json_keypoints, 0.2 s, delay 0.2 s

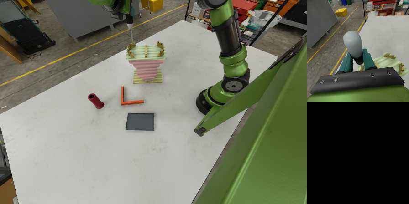R 515 124 1110, 47 -74 -49, -86 -50 -7, 32. Camera 28 452 1291, 36 -36 -86, -71 -71 0
{"arm": {"points": [458.7, 212.4, 1169.1, 537.3, 137.2, 1112.1, 492.5, 111.1, 1108.6]}}

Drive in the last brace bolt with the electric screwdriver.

{"arm": {"points": [449.8, 212.3, 1188.9, 529.6, 140.6, 1131.1, 494.8, 116.4, 1128.7]}}
